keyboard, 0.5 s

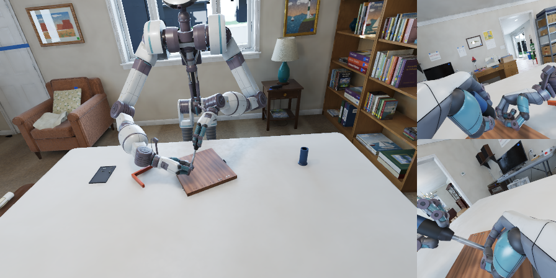R -146 693 962, 79 44 42, 46 2 -89, 0, tips 25 50 133, 28 65 136, 9 54 84. L -103 580 1006, -34 87 -36, 6 40 91, 21, tips 23 -36 153, 35 -79 154, 9 -76 154. Base. Camera 760, -4 49 87, 100 9 0

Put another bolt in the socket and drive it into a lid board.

R> f1 thumb -1 -5 2 index -1 4 1 L> x15
